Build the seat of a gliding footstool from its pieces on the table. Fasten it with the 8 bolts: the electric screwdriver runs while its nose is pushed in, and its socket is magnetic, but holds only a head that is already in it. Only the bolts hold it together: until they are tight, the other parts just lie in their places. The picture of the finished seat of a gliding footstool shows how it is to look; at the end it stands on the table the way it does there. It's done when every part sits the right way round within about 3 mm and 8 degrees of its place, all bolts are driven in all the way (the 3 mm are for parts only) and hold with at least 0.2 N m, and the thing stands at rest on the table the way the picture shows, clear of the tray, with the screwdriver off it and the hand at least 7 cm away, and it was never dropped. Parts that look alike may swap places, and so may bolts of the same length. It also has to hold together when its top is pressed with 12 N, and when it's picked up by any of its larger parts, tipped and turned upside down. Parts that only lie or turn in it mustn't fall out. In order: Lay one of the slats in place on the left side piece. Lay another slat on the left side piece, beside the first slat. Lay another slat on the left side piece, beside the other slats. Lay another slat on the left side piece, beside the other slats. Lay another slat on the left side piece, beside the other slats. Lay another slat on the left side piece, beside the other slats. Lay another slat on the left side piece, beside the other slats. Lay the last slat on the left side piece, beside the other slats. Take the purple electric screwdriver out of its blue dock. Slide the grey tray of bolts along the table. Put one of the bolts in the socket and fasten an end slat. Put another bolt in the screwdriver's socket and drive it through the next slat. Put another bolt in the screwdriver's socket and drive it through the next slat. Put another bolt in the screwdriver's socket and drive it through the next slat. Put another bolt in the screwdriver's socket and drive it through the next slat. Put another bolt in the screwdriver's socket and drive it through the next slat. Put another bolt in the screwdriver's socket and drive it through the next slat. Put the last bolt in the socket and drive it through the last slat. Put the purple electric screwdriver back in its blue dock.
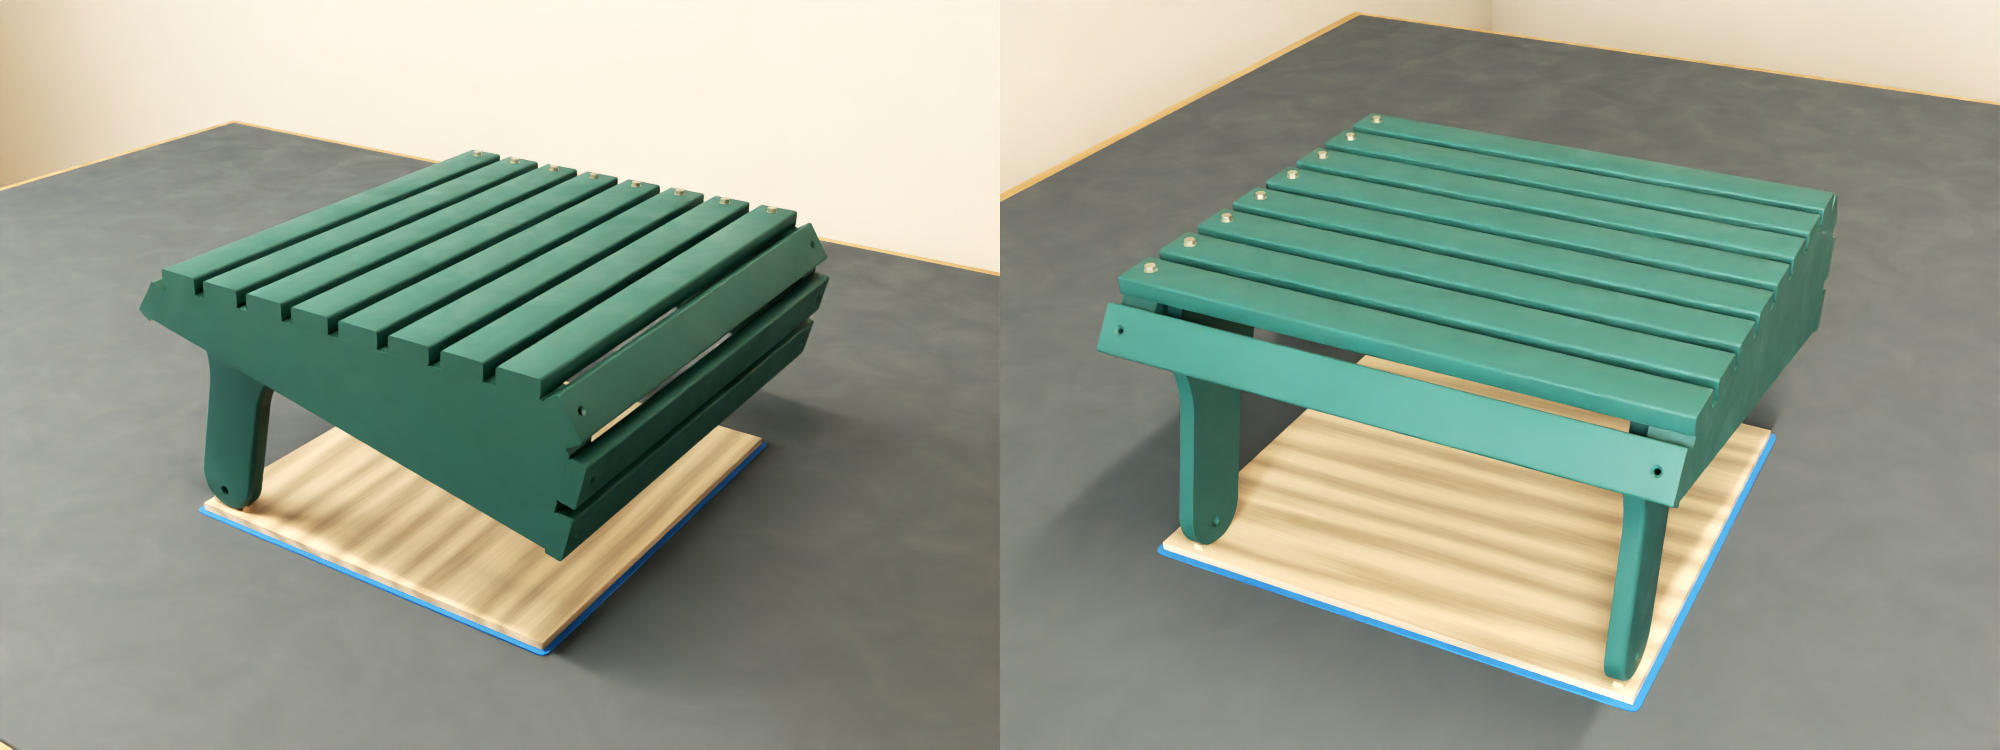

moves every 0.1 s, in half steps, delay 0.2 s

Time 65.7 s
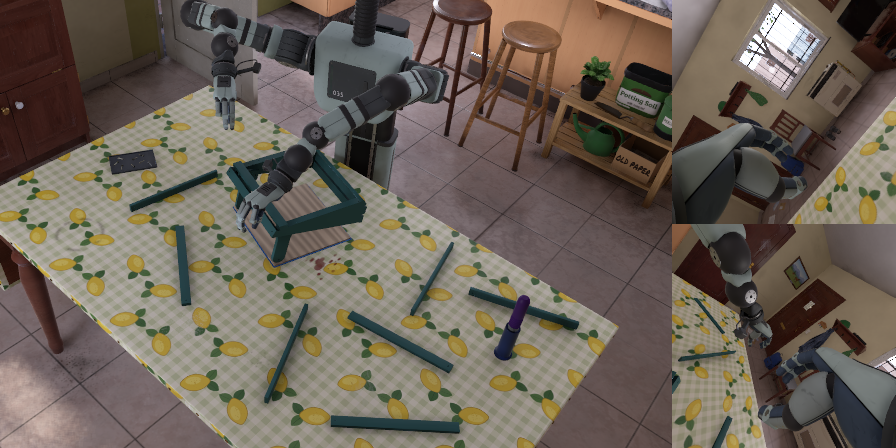C543 R454749611503594466506466406041t512512604i520566605m505566605r492534556e421725709 L472778547476590464561543567030t512482605i519440606m505439605r492466555e556722615

hold
hold
hold
hold
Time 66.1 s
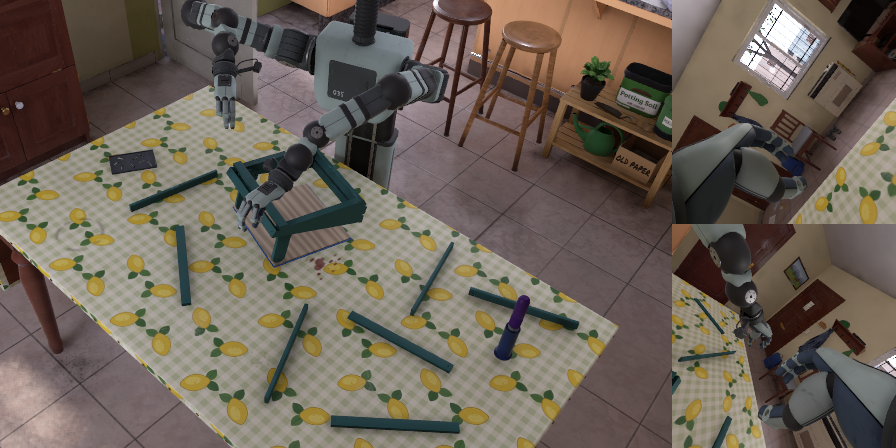C543 R454749611503594466506466406041t512512604i520566605m505566605r492534556e421725710 L472778547476590464561543567030t512482605i519440606m505439605r492466555e557721615

hold
hold
hold
hold
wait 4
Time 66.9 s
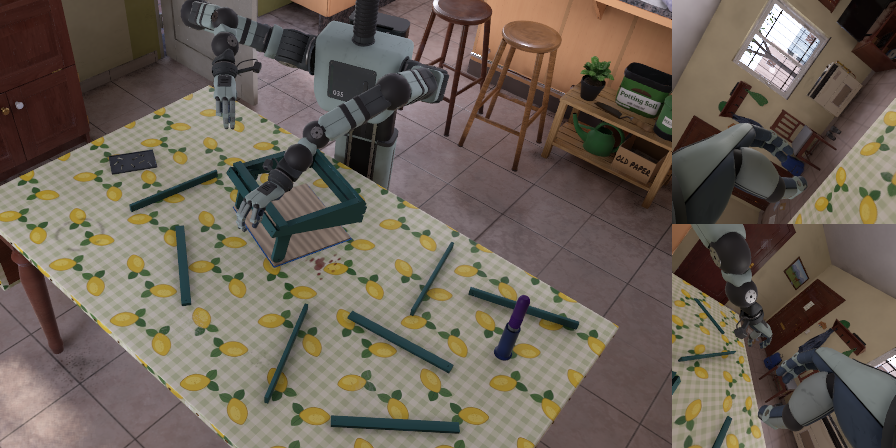C543 R454749611503594466506466406041t512512604i520566605m505566605r492534556e421725710 L472778547476590464561543567030t512482605i519440606m505439605r492466555e557721615

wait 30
R503488505
R501474511500502500500
R498472513504510498500
R495484507507518496500
R488506499511526494500
R482526492511532494500m500501500
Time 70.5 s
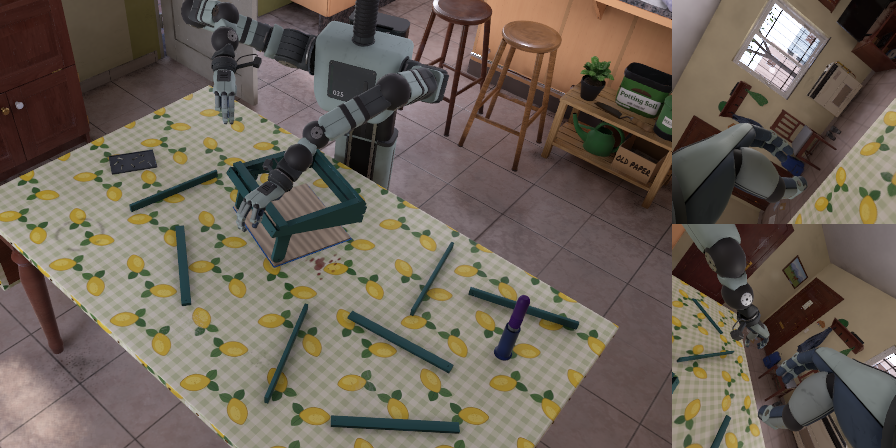C543 R454745612503594467504467406041t512512604i520566605m505566605r492534556e422723710 L472778547476590464561543567030t512482605i519440606m505439605r492466555e557721615

R476546486513534495500t501499500i500502500m500502500
R473562483513536495500
R469576480512536496500
R464584476512536496500t500499500
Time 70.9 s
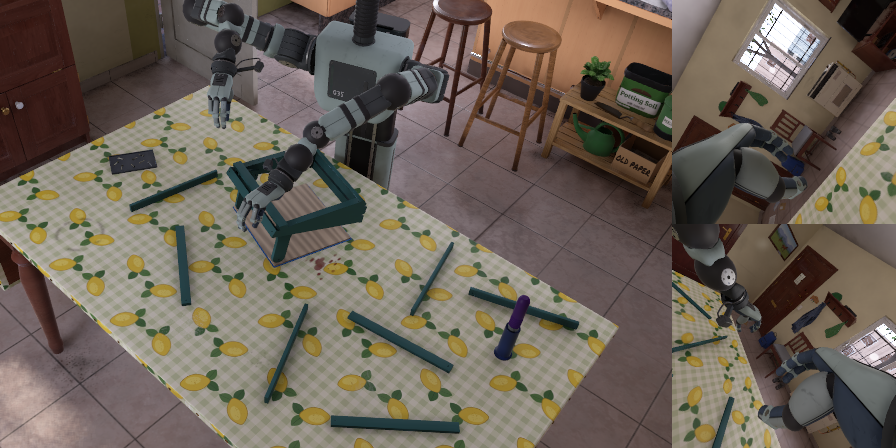C543 R449750611501597474482475405042t512512604i520566605m505566605r492534556e424720705 L472778547476590464561543567030t512482605i519440606m505439605r492466555e557721615

R463592474509534495500
R468598474509534495500e504526444
R469598476508532498500
R468594474508532498500
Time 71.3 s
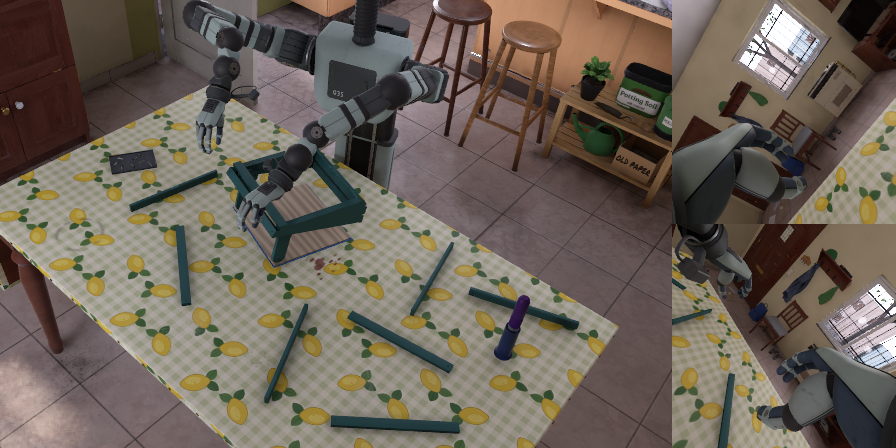C543 R442768606499598483457484411044t513511604i520568605m505567605r492534556e425721696 L472778547476590464561543567030t512482605i519440606m505439605r492466555e557721615

R466594475508532498500
R466596475506532499500
R467598477506530499500e517546439
R468598479505532497500
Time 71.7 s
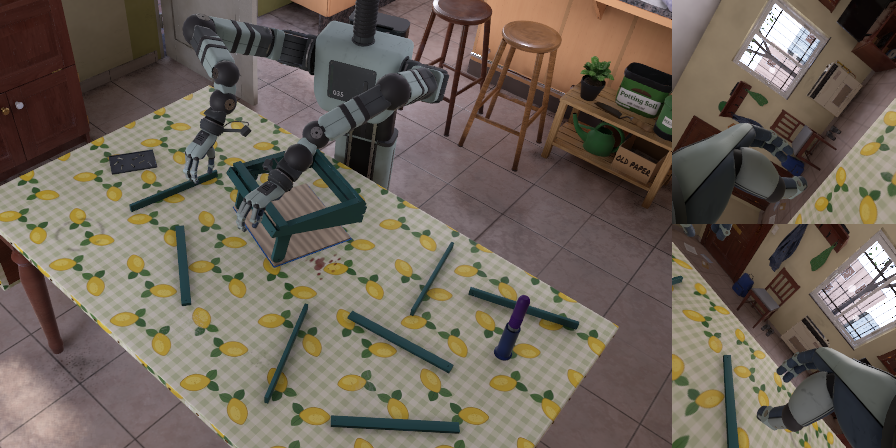C543 R434788601498599490437491423044t513511604i520568605m505567605r492534556e427726684 L472778547476590464561543567030t512482605i519440606m505439605r492466555e557721615

R471600479505534497500
R473598480505534497500
R476594481504534500500
R474590482504536498500
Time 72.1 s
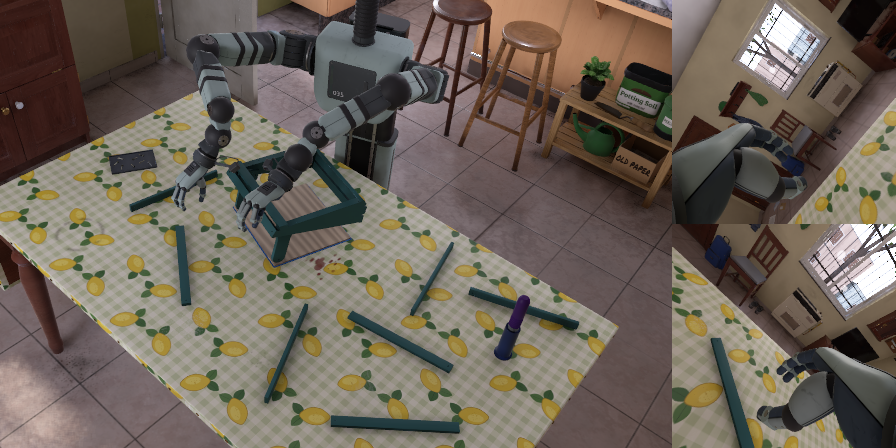C543 R427810596498600495421495439044t513511604i520568605m505567605r492534556e431735672 L472778547476590464561543567030t512482605i519440606m505439605r492466555e557721615

R478582485504536498500
R484572488504536498500
R491564491502530499500
R494560497502522499500
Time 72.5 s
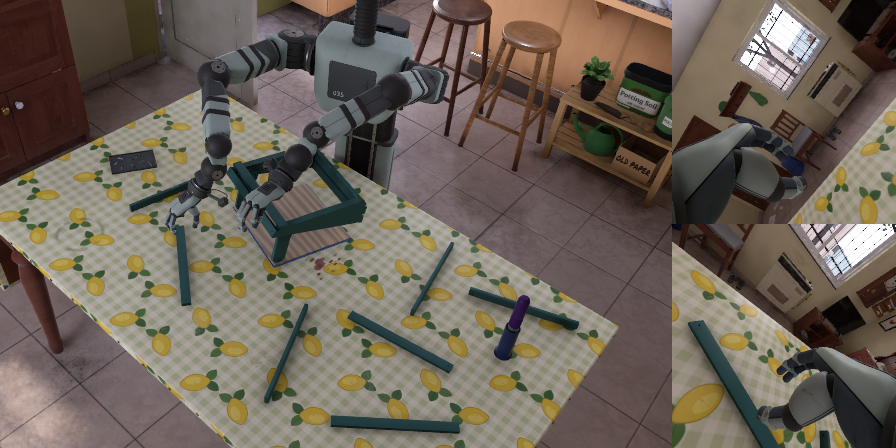C543 R421829592499600499408499461044t513511604i520568605m505567605r492534556e440747659 L472778547476590464561543567030t512482605i519440606m505439605r492466555e557721615

R497554499500512500500
R500546500
R501530502
R500512504
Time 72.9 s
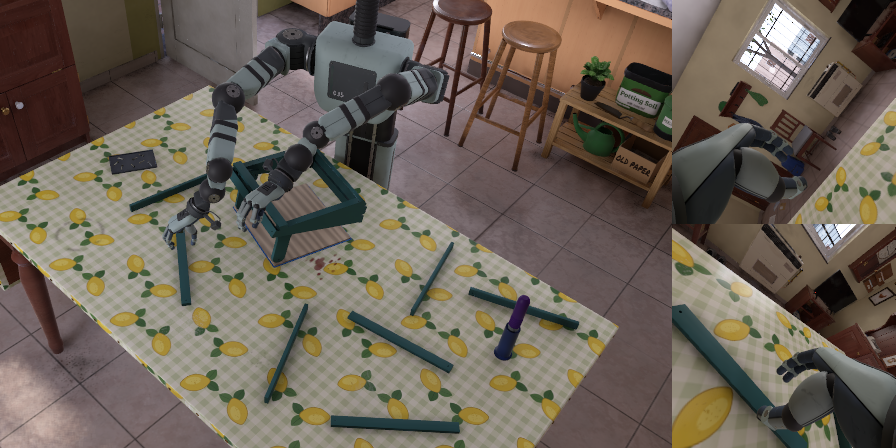C543 R419843590501600501403501477044t513511604i520568605m505567605r492534556e450759652 L472778547476590464561543567030t512482605i519440606m505439605r492466555e557721615

hold
hold
hold
hold
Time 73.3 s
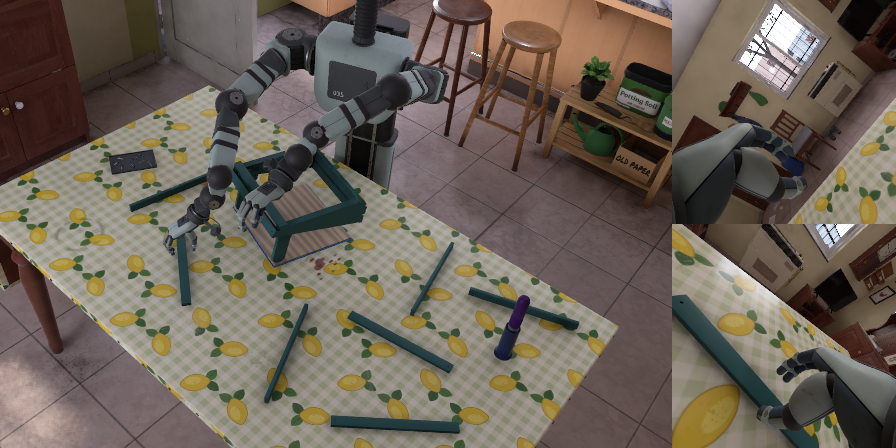C543 R419847590500600500403500477044t513511604i520568605m505567605r492534556e451762652 L472778547476590464561543567030t512482605i519440606m505439605r492466555e557721615

hold
hold
hold
R504498503
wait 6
R500504504
R498514505500502500500
R498524505
R497526504
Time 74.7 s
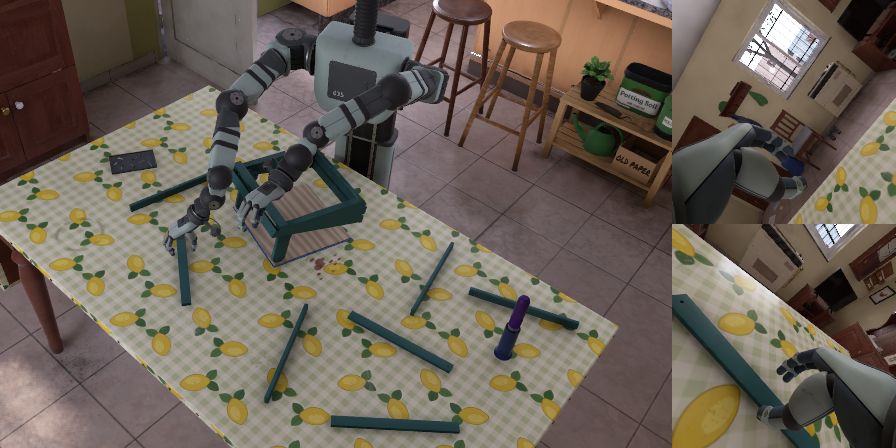C543 R419848590500600500403500477044t513511604i520568605m505567605r492534556e451762652 L472778547476590464561543567030t512482605i519440606m505439605r492466555e557721615

R497524504
R503522505t500501500
R505518504t500502500i500499500m500499500
R503512505t500509499i500496499m500496499r500500499
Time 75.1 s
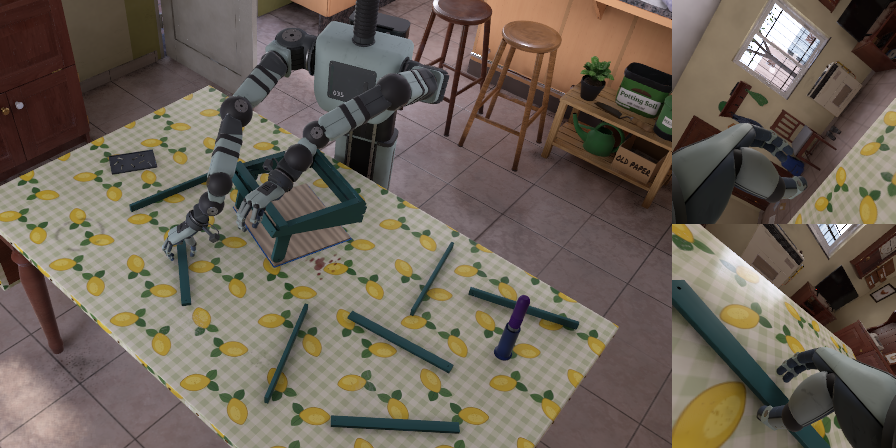C543 R418854590501600500402501478044t513511604i520568605m505567605r492534556e454767651 L472778547476590464561543567030t512482605i519440606m505439605r492466555e557721615

R502504504t501517497i499492499m500492498r500500497
Rt502523494i499488498m500489497
R505500504t500494501i500501501m500502501r500500501
Rt499489502i501502501m500503502
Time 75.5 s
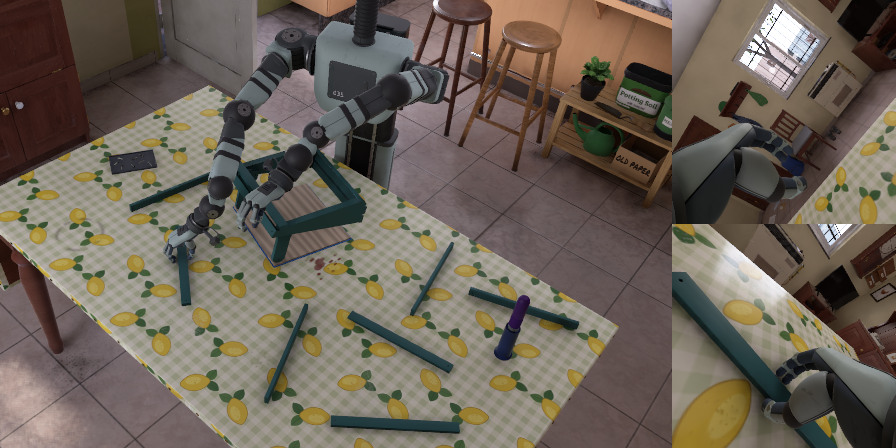C543 R418856590500600500402500478028t513522603i520563605m505562604r492534554e456770651 L472778547476590464561543567030t512482605i519440606m505439605r492466555e557721615

Rt499487502i501504501
Rt499496501
Rt500503500i500501500m500499500
Rt500507500m500495500
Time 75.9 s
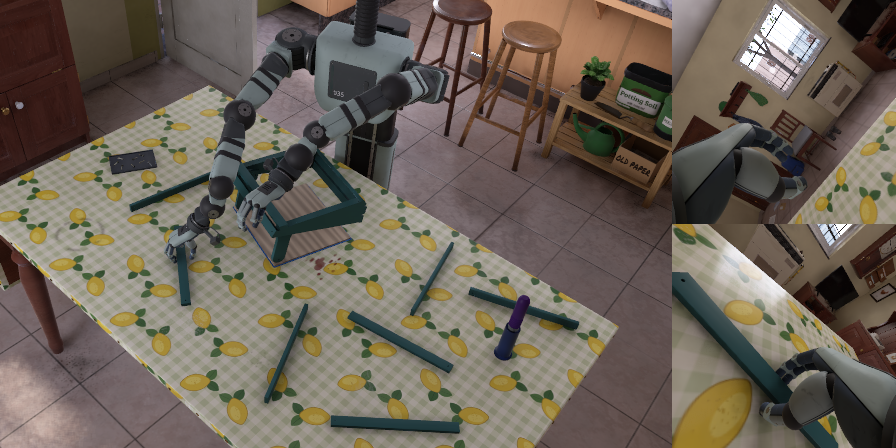C543 R418856590500600500402500478036t512514604i520562605m505563605r492534555e456770651 L472778547476590464561543567030t512482605i519440606m505439605r492466555e557721615

hold
Rm500498500
Rt500506500m500501500
hold
R500500504t501506500
Rt501507499
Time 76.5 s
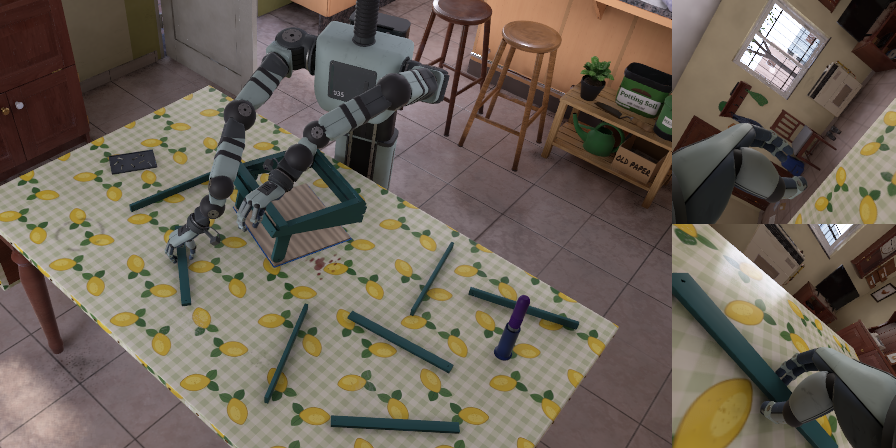C543 R418856590501600500402501478032t512517605i520563605m505561605r492534555e456770650 L472778547476590464561543567030t512482605i519440606m505439605r492466555e557721615

Rt501508499
hold
hold
Rt500505500
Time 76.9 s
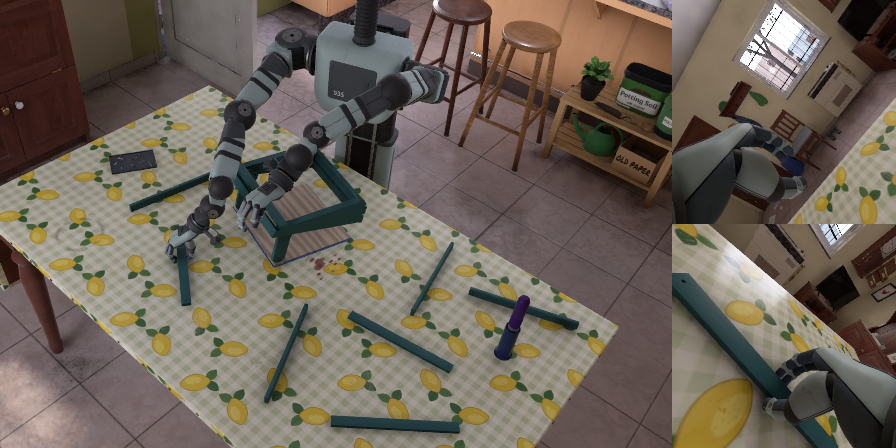C543 R418856590501600500402501478028t512522605i520563605m505562605r492534555e456770650 L472778547476590464561543567030t512482605i519440606m505439605r492466555e557721615

hold
Rt500504499i500498500m500498500
Rt501513495i499493499m500493498r500500498
Rt502522492i499489498m500489497
R498500505t503522491i499490498m500489496r500500498
Rt503522491i499490497m500488496r500500498
Rr500500498
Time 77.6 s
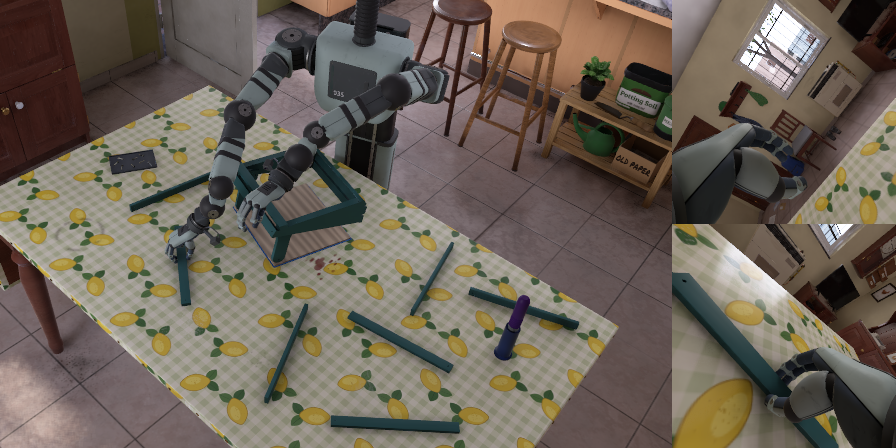C543 R418856590501600500402501478022t512526604i520560605m505560605r492534554e456770650 L472778547476590464561543567030t512482605i519440606m505439605r492466555e557721615

Ri499490498r500500498
Rt502521492r500500498
Rr500500498
Rr500500498
Rr500500498
Rr500501498
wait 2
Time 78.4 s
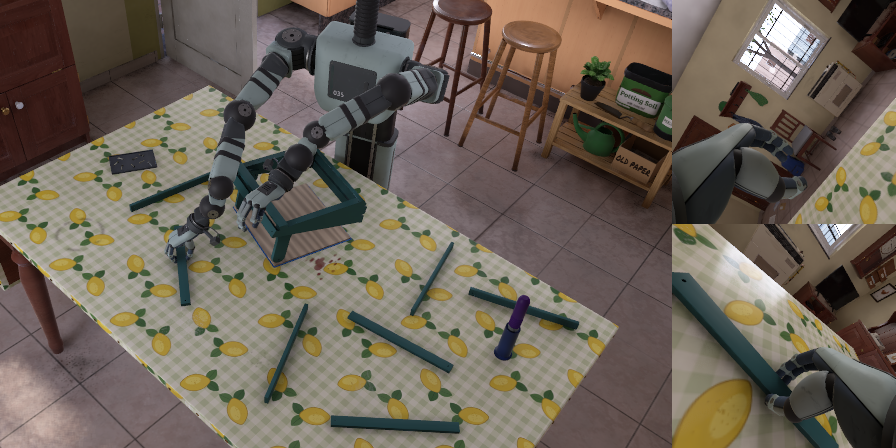C543 R418856590500600500402500478021t513526604i520560605m506560605r492534549e456770650 L472778547476590464561543567030t512482605i519440606m505439605r492466555e557721615

Rr499501499
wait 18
Rm499488496
hold
hold
hold
hold
hold
hold
hold
hold
hold
hold
R501492506t502519493m499489496
R503476505t501518494i500492498m499490497
R504454503t501517495
R505432502501494497500t501516495m500491497e461452512
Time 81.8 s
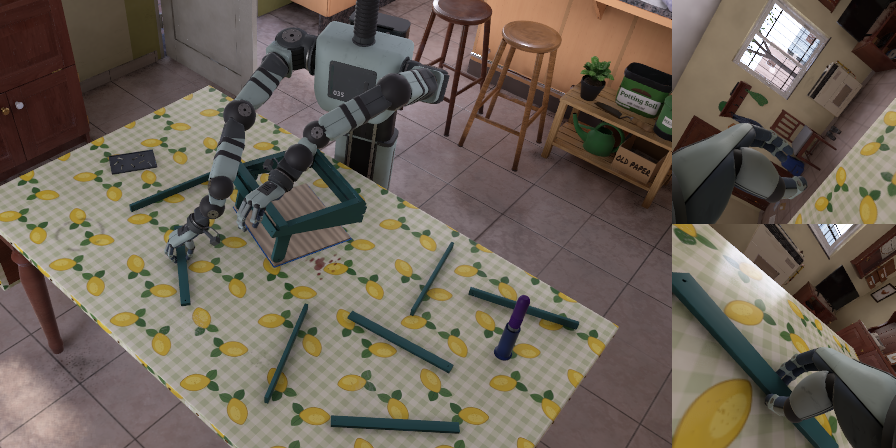C543 R418856590500600500402500478021t513526604i520560605m505560605r491536547e456770651 L472778547476590464561543567030t512482605i519440606m505439605r492466555e557721615

R506424503501484493500i499493498 Le496506497
R507432505501474488500
R509442504500468487500t501516495e449452536
R511458508500464487500m500492498
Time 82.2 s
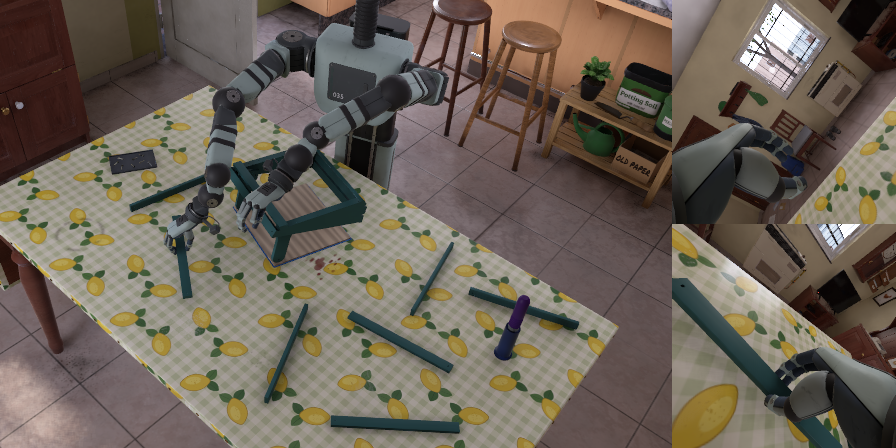C543 R419845590502600501404503473021t512526604i520559605m505559605r491536547e448760654 L472778547476590464561543567030t512482605i519440606m505439605r492466555e557722615

R514458506500462487500
R518458504500462487500
R519458506498462488500t501515495
R519458506496464488500
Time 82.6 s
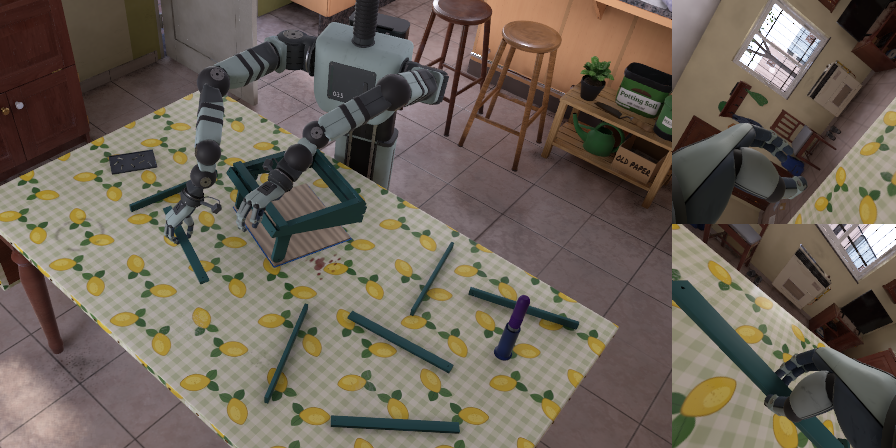C543 R420836591511599502412510453021t512526604i520559605m505559605r491536547e437750662 L472778547476590464561543567030t512482605i519440606m505439605r492466555e557722615

R520460507495464491500
R523462508495462491500
R524464510495462491500
R525464509493462492500
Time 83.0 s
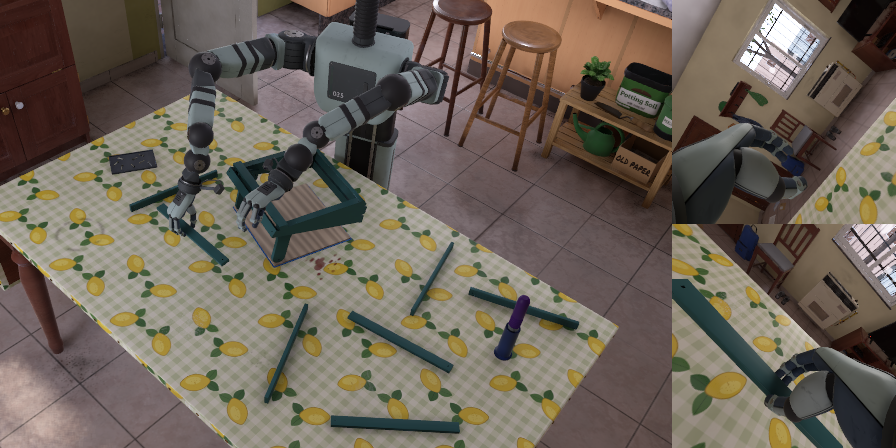C543 R425826592518598504432516429021t512526604i520560605m505560605r491536547e431744670 L472778547476590464561543567030t512482605i519440606m505439605r492466555e557722615

R528464510493462495500
R533464510493462495500
R533464510493462495500
R533466512492462498500e488498520
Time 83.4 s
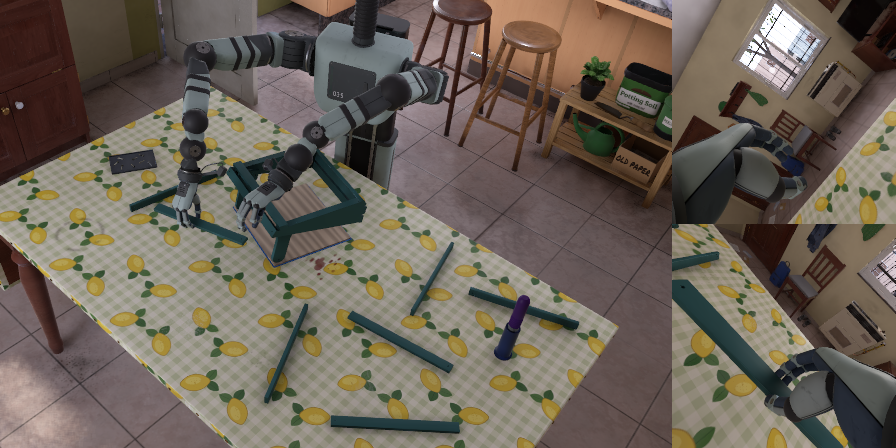C543 R430819594522597506455516412021t512526604i520560605m505560605r491536547e427740677 L472778547476590464561543567030t512482605i519440606m505439605r492466555e557722615

R533466512490462499500
R534470513492462498500
R535470515491464500500
R535470515491464500500
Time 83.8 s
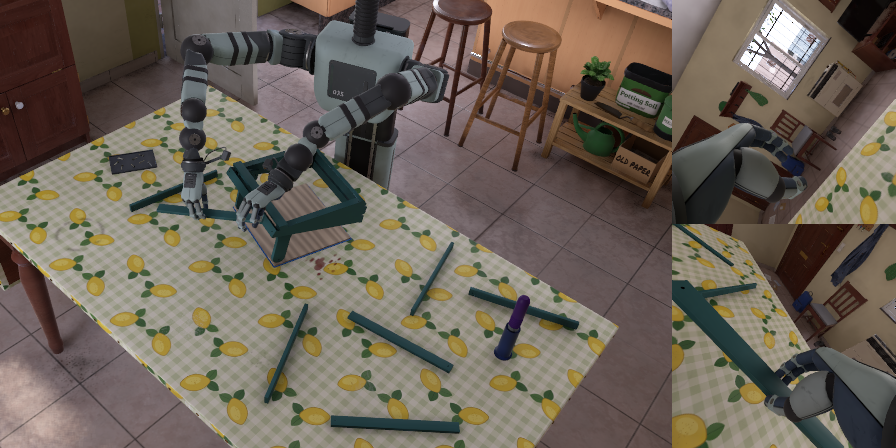C543 R436812596522597506481511402021t512526604i520560605m505560605r491536547e424739683 L472778547476590464561543567030t512482605i519440606m505439605r492466555e557721615

R536472517492462502500
R539474518490462503500
R539476518490462503500
R539478518490462503500
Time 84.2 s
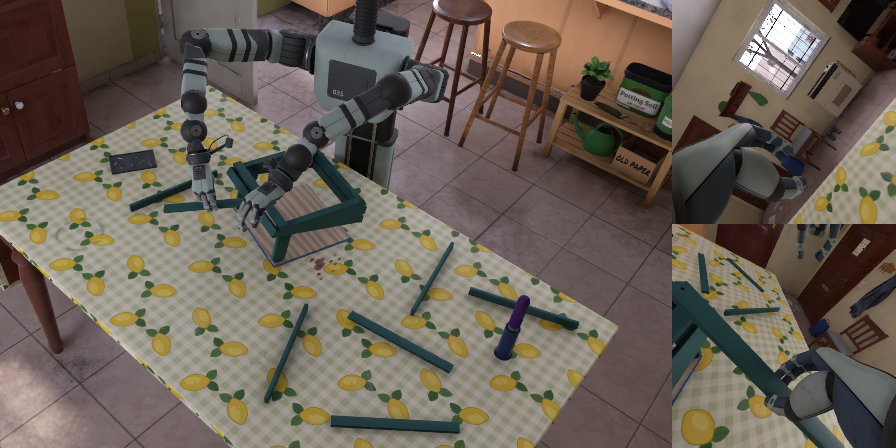C543 R443807599520598506508505400021t512526604i520560605m505560605r491536547e423737686 L472778547476590464561543567030t512482605i519440606m505439605r492466555e557721615

R539480518491462505500
R539480518492464507500
R539480518492464507500
R539482518492464507500
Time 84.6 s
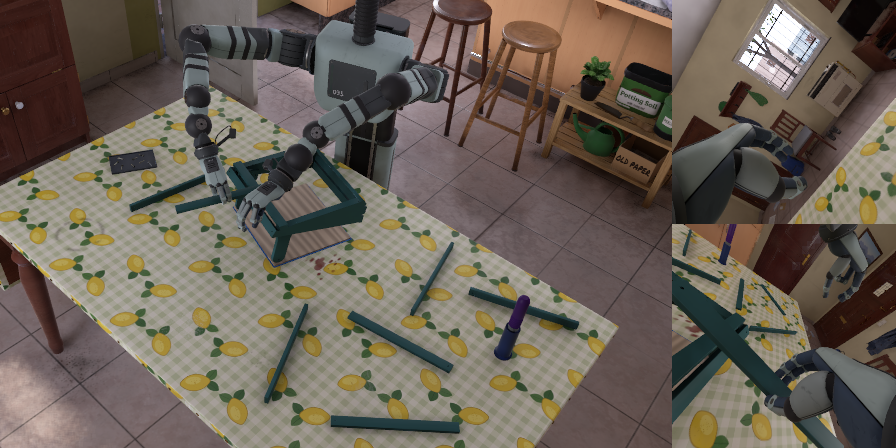C543 R450803602516599504535498406021t512526604i520560605m505560605r491536547e422735689 L472778547476590464561543567030t512482605i519440606m505439605r492466555e557721615

R538484520491462509500e504496495
R538488520491462509500
R538488520494464510500
R537488519494464510500t502515495
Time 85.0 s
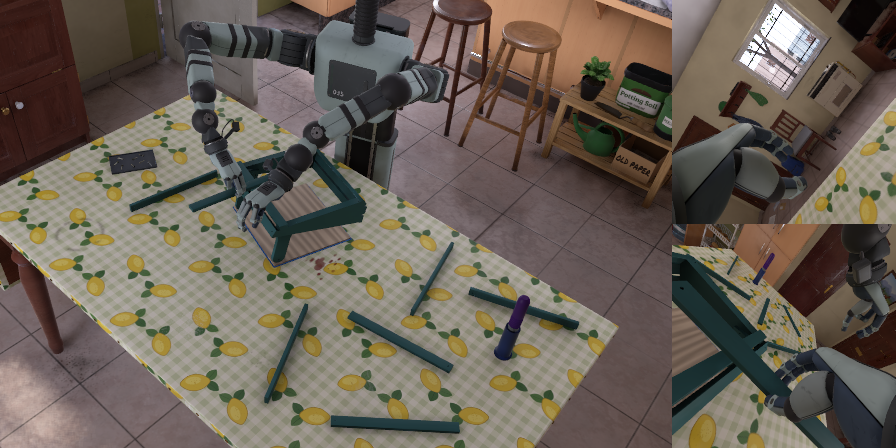C543 R458799606509600501559495419021t512526604i520559605m505560605r491536547e423733689 L472778547476590464561543567030t512482605i519440606m505439605r492466555e557721615

R535492520495464512500
R534494520495464512500
R534494520496462514500
R533494519496464514500t501515495
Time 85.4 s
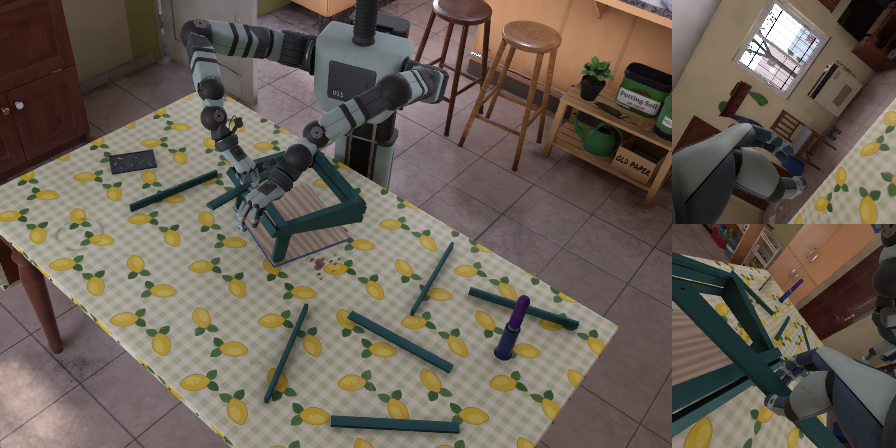C543 R465798609502600498578497438021t513526604i520560605m505559605r491536547e424730688 L472778547476590464561543567030t512482605i519440606m505439605r492466555e557721615

R533498519496464514500
R530500518499464514500
R528498519500464516500
R527500517500464516500
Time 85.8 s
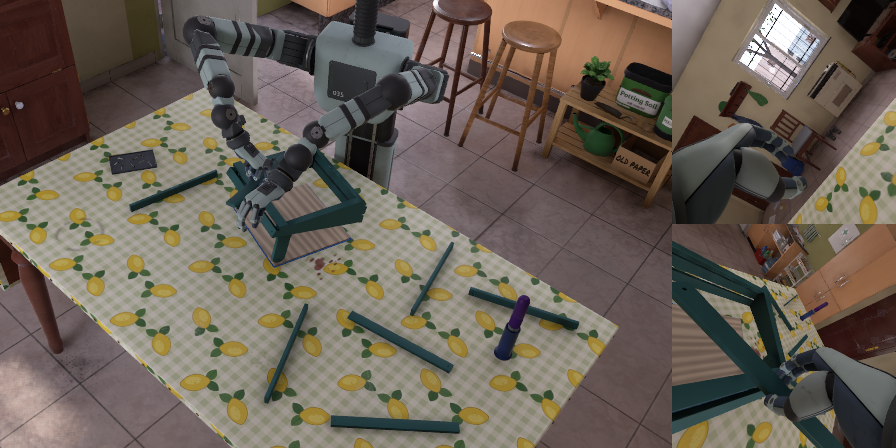C543 R471797613493600494592504461021t513526604i520560605m505559605r491536547e427726685 L472778547476590464561543567030t512482605i519440606m505439605r492466555e557721615

R527502517500466516500e522484470
R527504517501466515500
R525504516502466517500
R522506515503466519500
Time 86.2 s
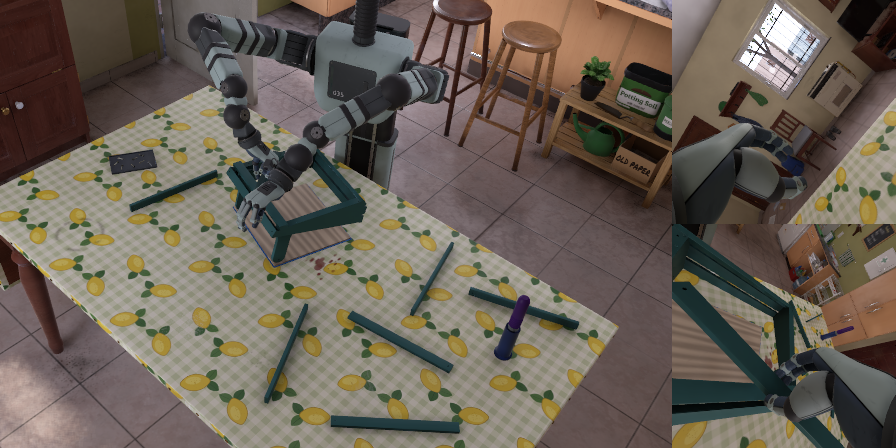C543 R476798616484598491598515485021t513526604i520560605m505559605r491536547e431721680 L472778547476590464561543567030t512482605i519440606m505439605r492466555e557721615

R522506515505466518500
R521506514505466518500m500492497
R518508513506466520500
R516508512508466519500
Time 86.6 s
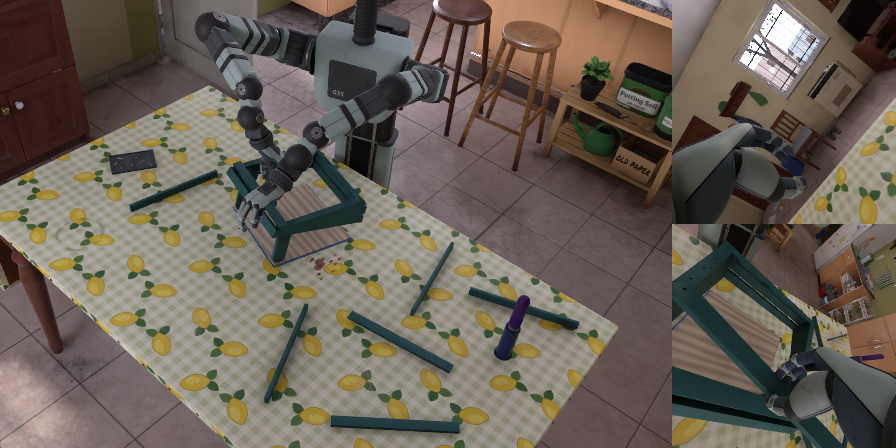C543 R480799619475596488596527510021t513526604i520560605m505559605r491536547e438716673 L472778547476590464561543567030t512482605i519440606m505439605r492466555e557721615

R516508512509470518500
R515512510509474516500
R509518509508478514500
R506530506505486509500
